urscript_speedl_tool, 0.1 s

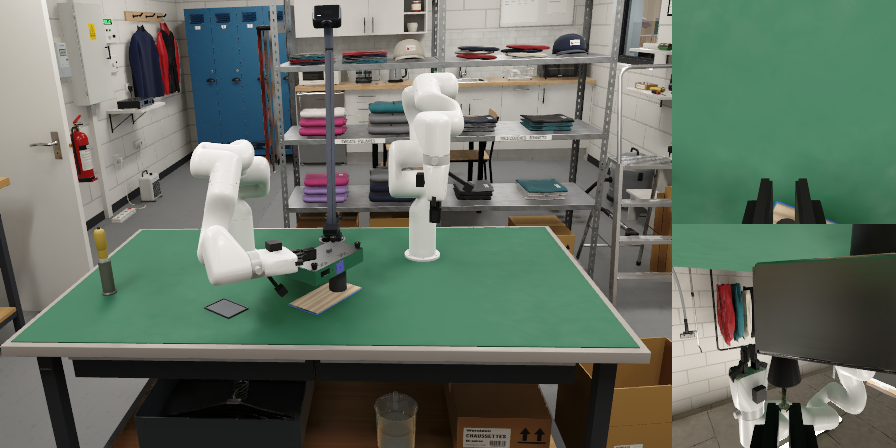R -103 606 1543, 88 4 48, -48 0 88, 6. L 272 528 1640, 0 100 0, -26 0 -97, 14. Camera 797, -1 32 95, 100 3 0

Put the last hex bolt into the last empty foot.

speedl(in_tool([0.004, 0.001, 0.000, 0.00, 0.00, 0.00]), a=5) # right
rq_move(255) # right
speedl(in_tool([0.000, 0.000, 0.000, 0.00, 0.00, 0.00]), a=5) # left
rq_move(214) # left
